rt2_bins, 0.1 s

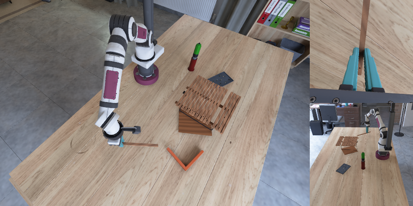R 204 -452 104, 0 -5 -100, 53 -85 4, 10. Camera 410 -489 725, -28 41 -87, 82 57 0

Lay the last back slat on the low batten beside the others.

0 142 134 138 126 127 136 234
